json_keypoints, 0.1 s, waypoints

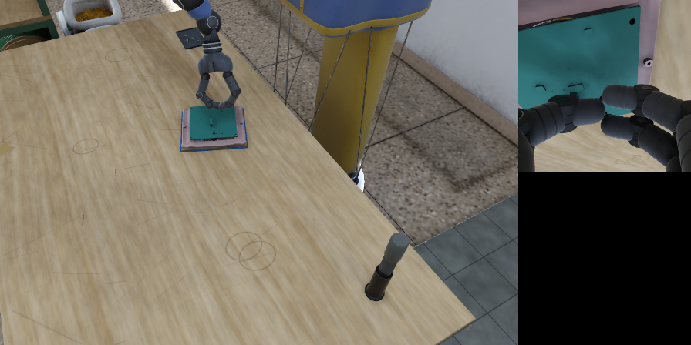R 502 112 838, 12 46 -88, -82 54 18, 0, tips 0 -11 159, 15 7 160, -15 8 159. Base. Camera 895 1081 1696, -32 -58 -75, -88 48 1
{"arm": {"points": [488.2, 56.7, 943.6, 510.6, 106.6, 836.3, 494.2, 117.5, 839.8], "thumb": [0.0, -11.2, 158.5], "index": [15.2, 7.4, 160.3], "middle": [-15.2, 7.5, 159.2]}, "base": [0.0, 0.0, 0.000]}

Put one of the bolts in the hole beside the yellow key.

{"arm": {"points": [485.0, 62.5, 947.3, 503.0, 103.7, 835.6, 486.2, 114.0, 838.5], "thumb": [0.0, -11.0, 157.6], "index": [15.2, 6.6, 159.5], "middle": [-15.2, 6.9, 159.3]}, "base": [0.0, 0.3, 0.000]}
